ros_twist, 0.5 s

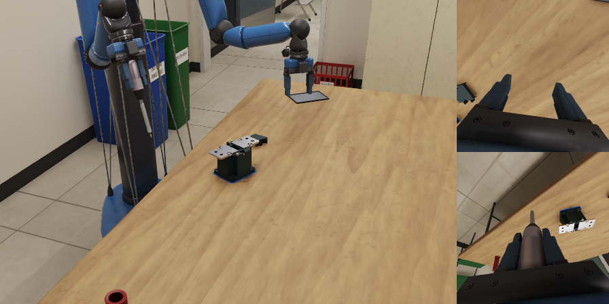R 438 -267 274, 41 0 -91, 0 100 0, 35. L 507 357 114, 10 -5 -99, 43 90 0, 75. Base. Camera 1634 -915 737, -68 57 -46, 64 77 -2

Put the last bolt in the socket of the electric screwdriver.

right_twist: {linear: {x: 0.000, y: 0.000, z: 0.000}, angular: {x: 0.00, y: 0.00, z: 0.00}}
right_gripper: {position: 0.026}
left_twist: {linear: {x: 0.000, y: 0.000, z: 0.000}, angular: {x: 0.00, y: 0.00, z: 0.00}}
left_gripper: {position: 0.075}
cmd_vel: {linear: {x: 0.046, y: -0.147}, angular: {z: 0.150}}
